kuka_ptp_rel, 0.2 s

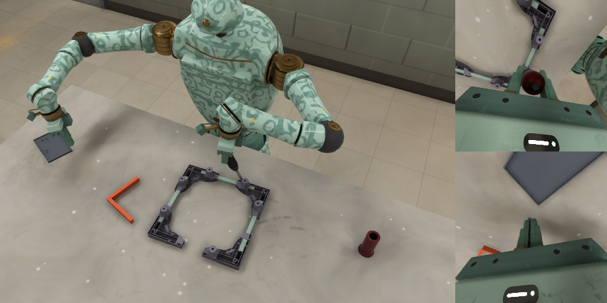R joints 99 67 -86 83 -112 100 39, 555 -419 64, 1 21 -98, -81 -57 -13, 2. L joints 103 47 -72 122 143 -121 44, 440 165 165, -6 -12 -99, -96 -27 9, 32. Torso joints 185. Base. Camera 1201 548 1134, -60 -30 -74, -44 90 0

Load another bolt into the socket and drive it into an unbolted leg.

R: PTP_REL {A1 -1.52, A2 -0.02, A3 1.59, A4 4.09, A5 4.41, A6 -2.63, A7 -11.23}
R: GRIP(0.0)
L: PTP_REL {A1 3.14, A2 -5.49, A3 -5.02, A4 -4.71, A5 3.05, A6 -3.21, A7 3.23}
L: GRIP(21.6)
